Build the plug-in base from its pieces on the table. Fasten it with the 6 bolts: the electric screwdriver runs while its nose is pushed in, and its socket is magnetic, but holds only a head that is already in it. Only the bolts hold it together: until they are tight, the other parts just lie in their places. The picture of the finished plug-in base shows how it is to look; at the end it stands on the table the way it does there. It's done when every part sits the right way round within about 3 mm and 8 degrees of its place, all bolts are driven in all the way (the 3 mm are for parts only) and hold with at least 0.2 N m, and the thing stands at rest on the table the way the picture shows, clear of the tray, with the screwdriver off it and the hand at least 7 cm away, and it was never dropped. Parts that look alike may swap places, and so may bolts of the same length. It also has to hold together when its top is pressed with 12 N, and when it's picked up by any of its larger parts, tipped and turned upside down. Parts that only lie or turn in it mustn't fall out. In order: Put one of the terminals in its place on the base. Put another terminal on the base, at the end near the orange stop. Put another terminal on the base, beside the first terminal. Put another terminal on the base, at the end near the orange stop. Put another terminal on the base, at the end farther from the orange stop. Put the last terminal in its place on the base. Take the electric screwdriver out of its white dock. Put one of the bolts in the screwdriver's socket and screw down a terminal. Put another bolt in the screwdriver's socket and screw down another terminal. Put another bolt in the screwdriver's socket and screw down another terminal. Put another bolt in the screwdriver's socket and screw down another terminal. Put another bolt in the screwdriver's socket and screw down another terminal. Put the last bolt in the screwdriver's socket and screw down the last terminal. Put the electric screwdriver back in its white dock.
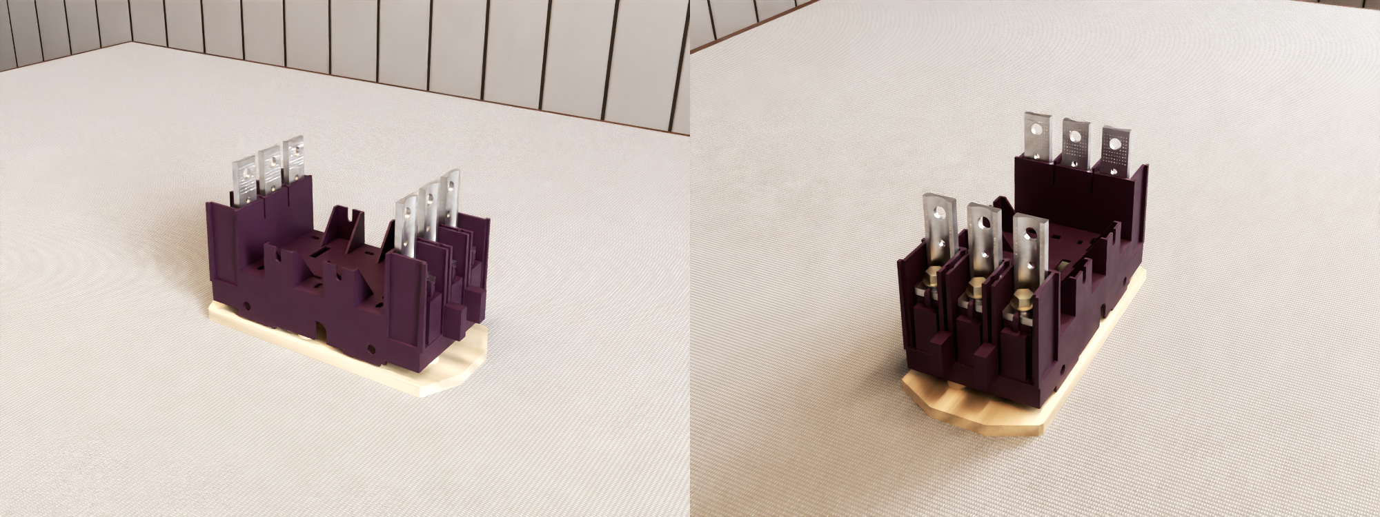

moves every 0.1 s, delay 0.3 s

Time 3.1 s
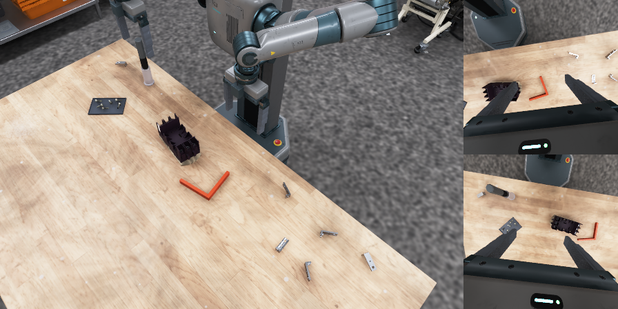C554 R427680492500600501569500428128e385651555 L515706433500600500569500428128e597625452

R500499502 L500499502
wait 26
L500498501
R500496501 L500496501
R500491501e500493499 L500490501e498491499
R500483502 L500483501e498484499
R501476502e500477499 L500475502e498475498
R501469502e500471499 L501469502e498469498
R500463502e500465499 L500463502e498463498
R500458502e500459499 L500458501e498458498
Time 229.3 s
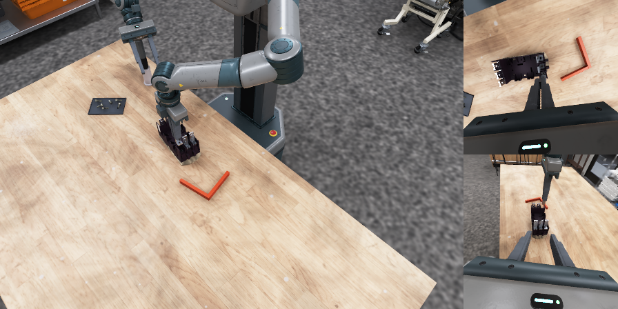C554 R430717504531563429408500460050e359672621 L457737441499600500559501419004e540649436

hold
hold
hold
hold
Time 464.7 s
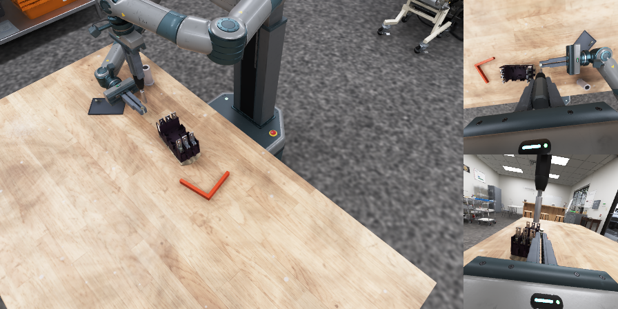C554 R422740475569500428428500431005e398728605 L425698478502600501430500572029e502640446

R511493506500500500509
R512491507
R510490506
R507489505
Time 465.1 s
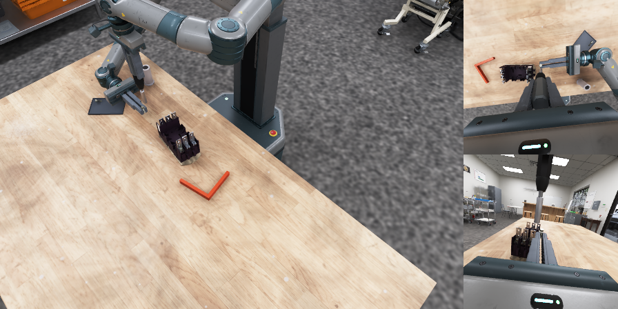C554 R423740475569499428428500431005e398728606 L425698478502600501430500572029e502640446

R504490502
R502491501
R501491501500499500509
R501490501
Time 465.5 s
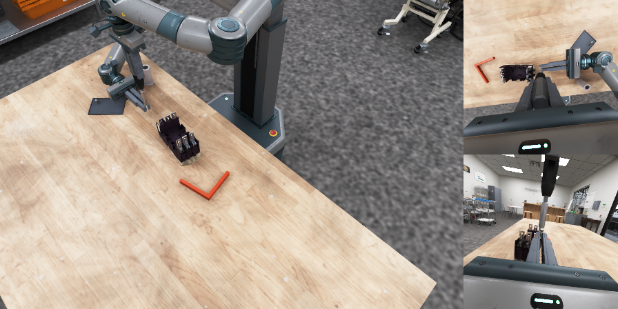C554 R426737477569500428428500431006e397728609 L425698478502600501430500572029e502640446

R501491501
R501491501499500500500
R500493501
R499493502
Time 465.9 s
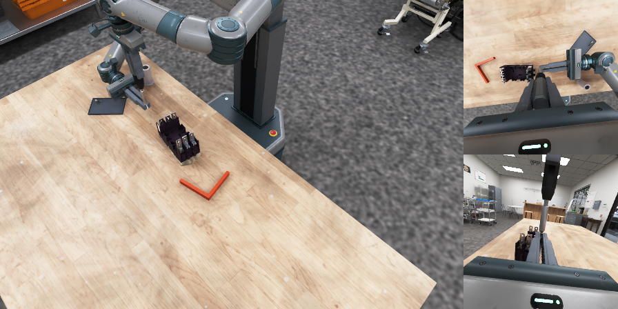C554 R426735477569500428428500431006e396727609 L425698478502600501430500572029e502640446

R499494502 L501501501
R499495503
hold
L501502501
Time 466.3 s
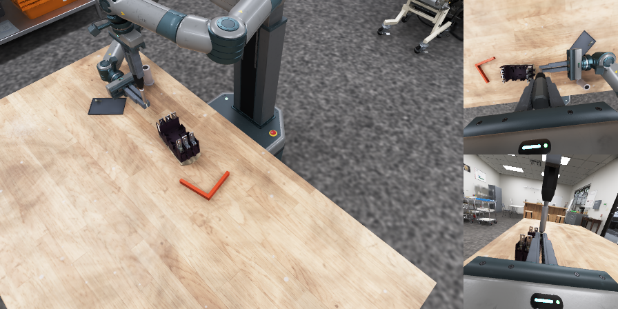C554 R426734477569501428428500431006e395727609 L425697478502600501430500572029e502640446

R501499501 L501501501
R501500501
R501501500
R501501501
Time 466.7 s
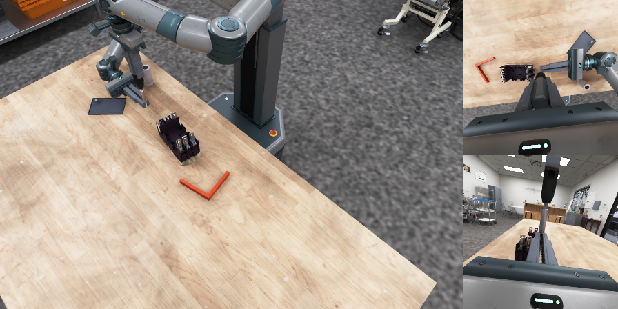C554 R425733478569500428428500431006e395727610 L425698478502600501430500572029e502640446

R501501501
hold
R501500501
hold
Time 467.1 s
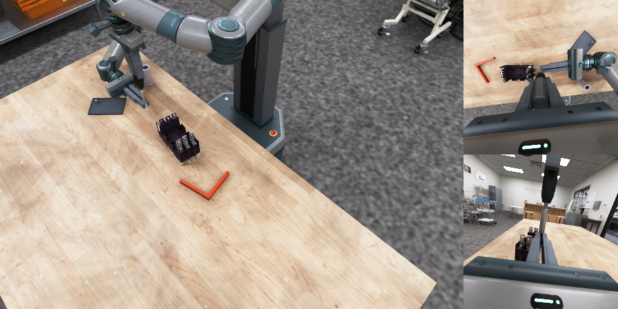C554 R425734478569500428428500431006e395727609 L425698478502600501430500572029e502640446

hold
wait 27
R501499501500500500515
R501499501500500500511
hold
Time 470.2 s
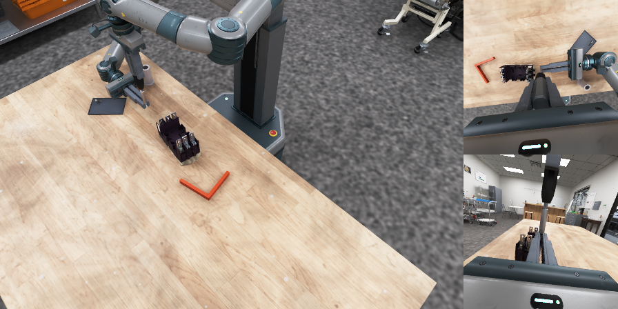C554 R425734478569500428428500431006e396727609 L425698478502600501430500572029e502640446

hold
R500499501
R498499504
R494499508 L501497501
R486499516501500500500 L501493501
R478500523504501499519 L502489500
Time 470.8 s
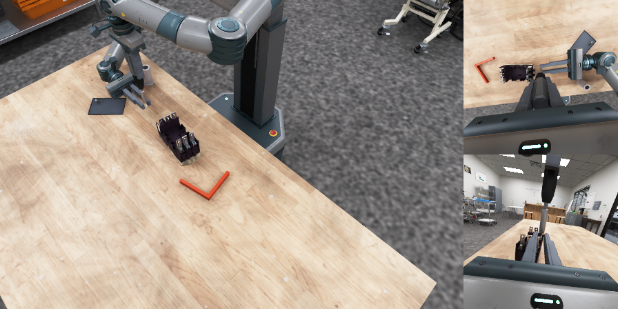C554 R425734478569500428428500431017e396727610 L425698478502600501430500572029e502640446

R471503527513502497500 L508483494499502500500
R467507527524504495500 L516482487499503500500
R467510524534506493500 L529489475499505499500
R468512521540507492500 L540499465499507499500
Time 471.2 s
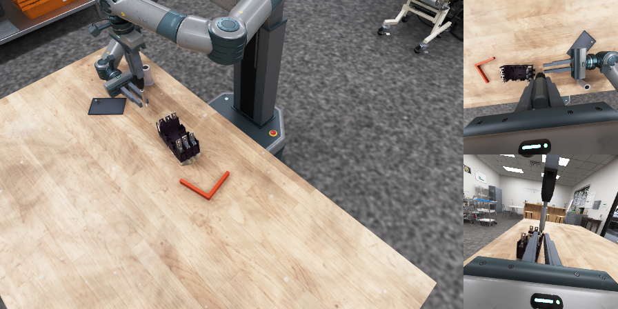C554 R422734481569501428428501431024e394727613 L425697478502600501430500572029e502640446

R469513519543510492500 L548508458499509498500e549506483
R469513519544512492500 L551511455499509499500
R469513519544514492500 L551513454498510498500
R468513521543517493500 L550513454498509498500
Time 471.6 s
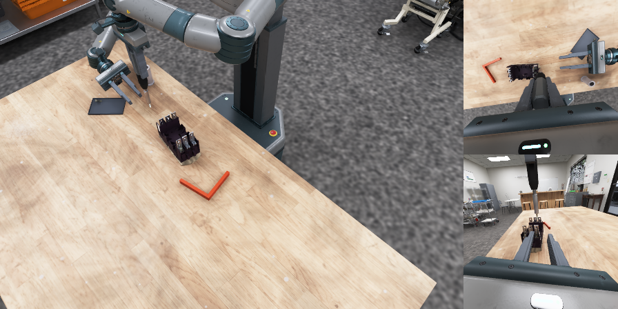C554 R412737489566518427425526439036e383717621 L431694472502600500434501575029e509638443

R467513521542520494500 L550513456498510498500
R465512521541522495500 L549512458498509498500e551507493
R465512521540524496500e480448486 L545513464498508499500
R465511521539526497500 L537513471499506499500e536505498
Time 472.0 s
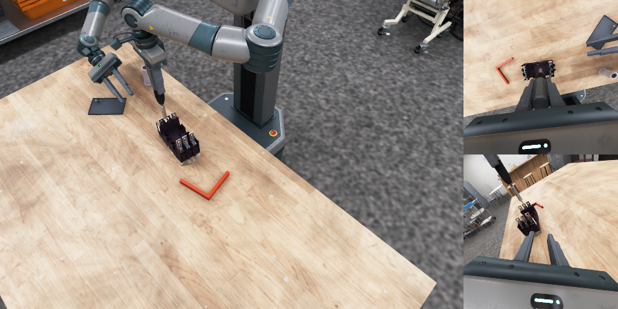C554 R402742494560546434423555469036e370699623 L447698458503600498442503581029e527641438

R466512522538529499500e486458481 L524517483499504499500
R465510522536531501500 L511517494e508507500
R466511522535532503500e491467478 L502516503
R466509523533534504500 L498512506500501500500e495504500
